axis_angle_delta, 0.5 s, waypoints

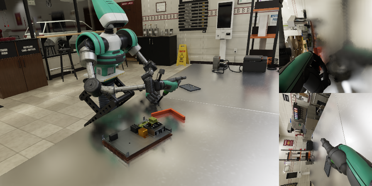R 581 -42 164, -18 96 20, 83 26 -50, 0, tips 66 95 80, 22 46 77, 5 44 76, -11 41 75, -29 45 75. L 493 -104 3, 75 0 -66, 0 100 0, 0, tips 19 -39 106, 20 -50 107, 7 -44 65, -10 -41 58, -21 -41 53. Base. Camera 1033 -1159 484, -51 80 -32, 85 52 -6

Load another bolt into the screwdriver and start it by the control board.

right position: -0.2 0.0 -0.2; rotation: 0.55 0.41 -0.72 0.6; thumb: -0.1 0.0 0.0; index: 0.0 0.0 -0.3; middle: 0.0 0.1 -0.3; ring: 0.0 0.1 -0.2; little: 0.0 0.0 -0.1
left position: 0.1 0.0 0.0; rotation: 0.54 -0.84 0.08 0.1; thumb: 0.0 -0.4 -0.2; index: 0.0 0.3 -0.1; middle: 0.0 0.0 0.0; ring: 0.0 0.1 0.0; little: 0.0 0.1 0.1
base: 0.0 0.0 0.0
